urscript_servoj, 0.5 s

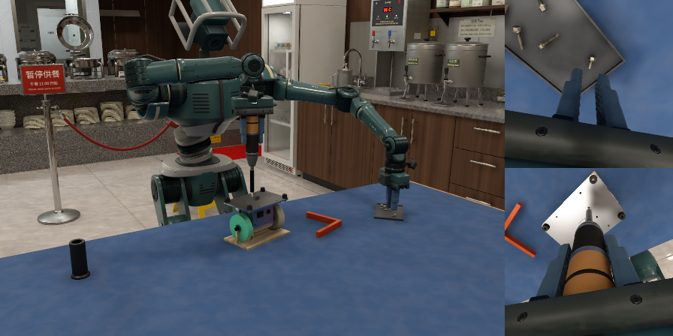R joints 106 22 -91 92 -75 94 86, 451 -50 313, 0 0 -100, -26 -97 0, 37. L joints 80 54 -107 63 -84 66 86, 518 451 44, 0 0 -100, 98 -20 0, 16. Torso joints 399. Base. Camera 1632 -723 590, -84 48 -26, 50 87 -1
servoj([1.8479, 0.3802, -1.5917, 1.6093, -1.3117, 1.6446, 1.4955]) # right
rq_move(169) # right
servoj([1.4014, 0.9440, -1.8661, 1.0912, -1.4576, 1.1443, 1.5043]) # left
rq_move(217) # left
set_torso([0.399])
set_base([0.000, 0.000, 0.0000])

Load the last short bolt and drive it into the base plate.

servoj([1.8416, 0.3813, -1.5952, 1.6141, -1.3186, 1.6379, 1.4978]) # right
rq_move(183) # right
servoj([1.3763, 0.9553, -1.8450, 1.0763, -1.4241, 1.1135, 1.4572]) # left
rq_move(227) # left
